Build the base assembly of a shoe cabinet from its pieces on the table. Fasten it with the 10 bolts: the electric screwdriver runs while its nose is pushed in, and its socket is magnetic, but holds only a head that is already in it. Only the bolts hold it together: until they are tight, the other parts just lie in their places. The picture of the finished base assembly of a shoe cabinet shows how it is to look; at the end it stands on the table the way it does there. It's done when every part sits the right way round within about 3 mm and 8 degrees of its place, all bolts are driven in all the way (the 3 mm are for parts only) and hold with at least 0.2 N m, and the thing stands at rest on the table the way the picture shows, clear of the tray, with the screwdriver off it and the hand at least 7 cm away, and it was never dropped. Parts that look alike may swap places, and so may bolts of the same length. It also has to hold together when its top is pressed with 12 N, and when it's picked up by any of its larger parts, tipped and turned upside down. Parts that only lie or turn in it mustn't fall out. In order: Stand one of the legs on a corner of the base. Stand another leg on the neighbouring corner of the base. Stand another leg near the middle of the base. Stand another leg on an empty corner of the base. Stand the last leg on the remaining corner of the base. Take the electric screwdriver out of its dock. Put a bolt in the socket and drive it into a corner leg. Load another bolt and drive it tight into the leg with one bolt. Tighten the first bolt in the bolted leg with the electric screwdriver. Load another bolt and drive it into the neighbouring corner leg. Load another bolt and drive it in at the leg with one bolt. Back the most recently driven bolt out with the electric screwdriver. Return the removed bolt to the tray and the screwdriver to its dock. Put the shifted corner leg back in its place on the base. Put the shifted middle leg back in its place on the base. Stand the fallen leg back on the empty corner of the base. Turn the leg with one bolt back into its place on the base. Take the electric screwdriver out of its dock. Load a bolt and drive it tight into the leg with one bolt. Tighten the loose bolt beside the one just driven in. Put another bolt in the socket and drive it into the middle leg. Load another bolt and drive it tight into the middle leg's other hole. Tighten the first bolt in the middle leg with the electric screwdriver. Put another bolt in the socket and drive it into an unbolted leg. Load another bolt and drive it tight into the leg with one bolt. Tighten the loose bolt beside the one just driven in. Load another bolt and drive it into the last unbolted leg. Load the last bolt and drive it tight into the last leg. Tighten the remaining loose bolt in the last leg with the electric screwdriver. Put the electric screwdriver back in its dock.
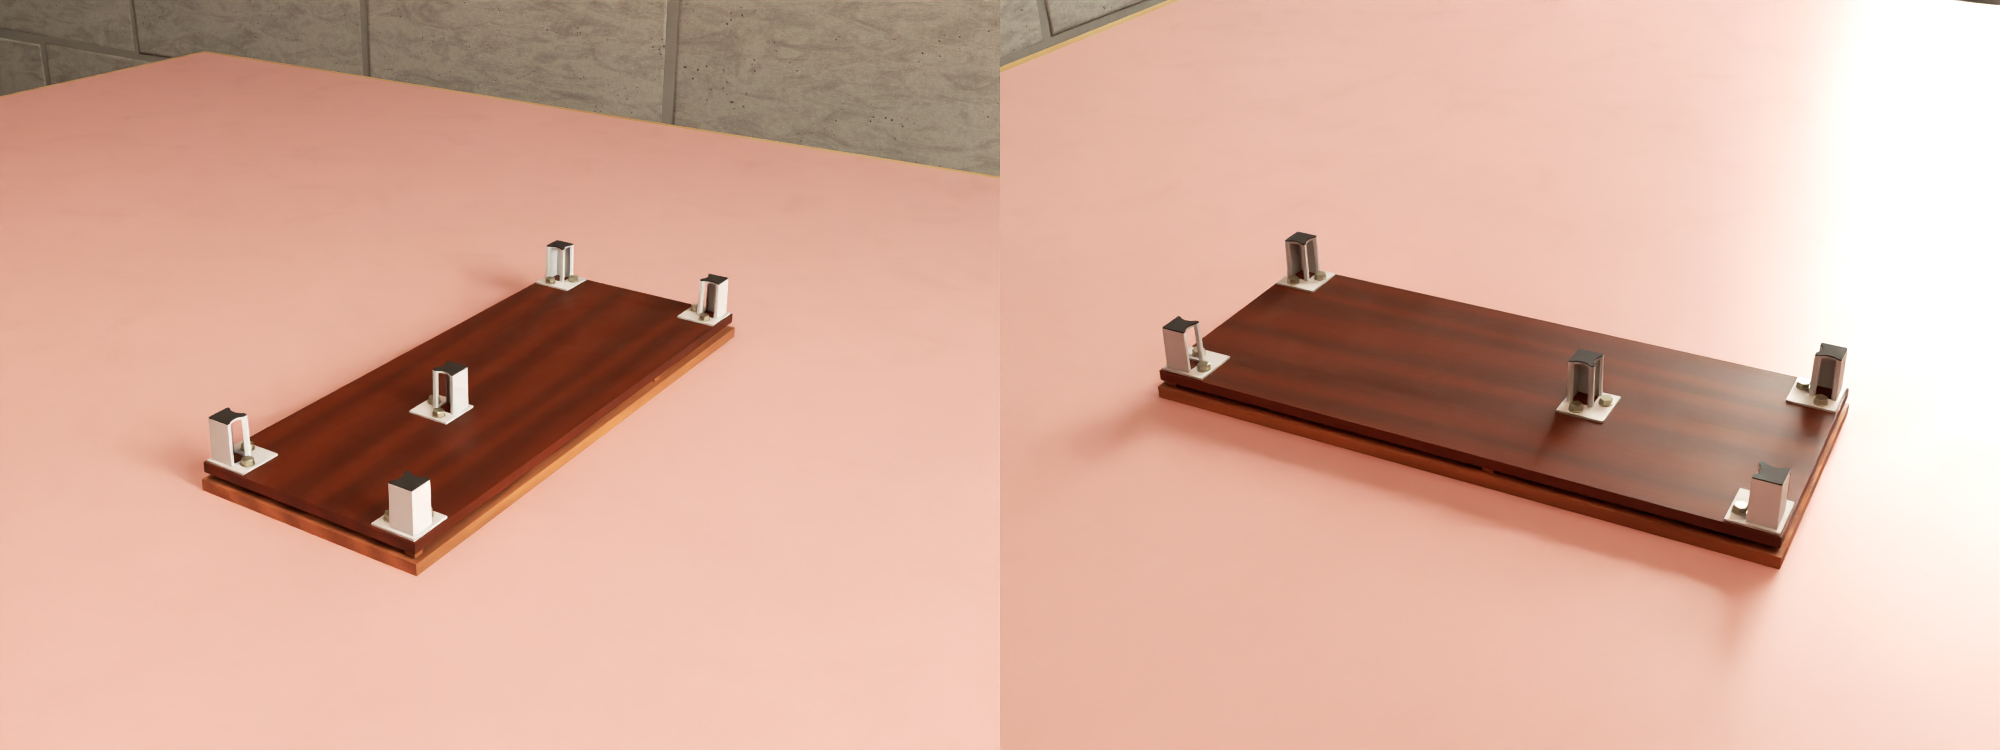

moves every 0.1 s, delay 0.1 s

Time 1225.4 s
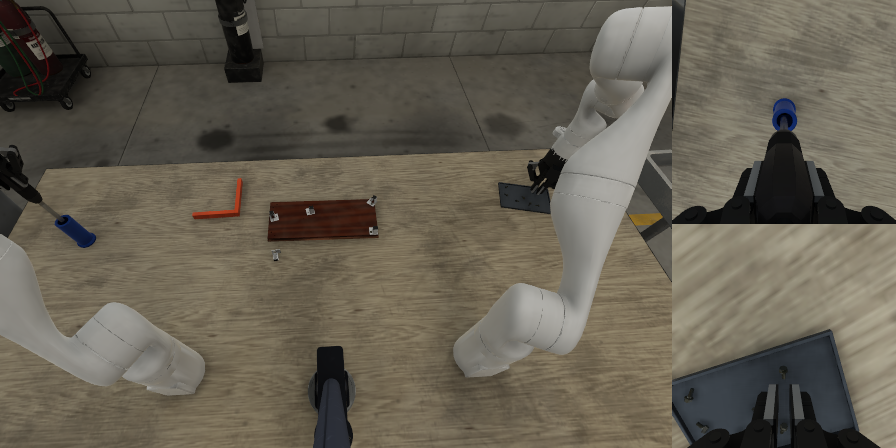C557 R650690408499600500588501452008e606559366 L322635369500600506596499528028e372532306

L500527499
L500526500
L500524500
L500520499
L500513500
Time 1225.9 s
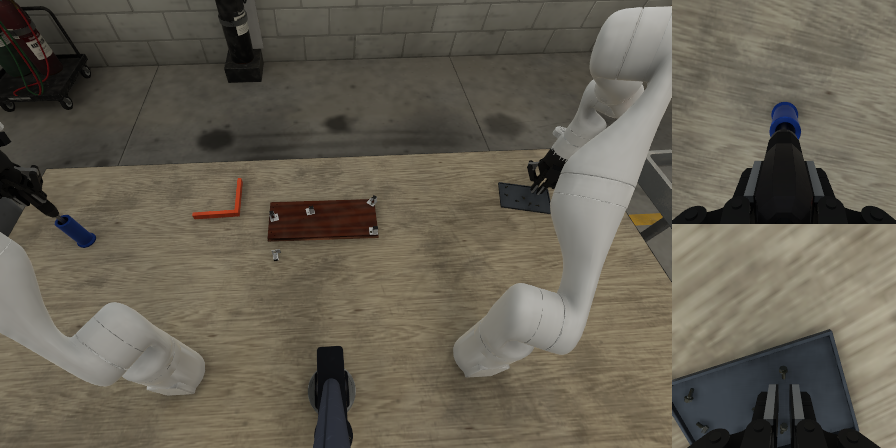C557 R650690408499600500588501452008e606559366 L322650369500600506596499528028e368535310

L501508500
L500503501
hold
hold
hold
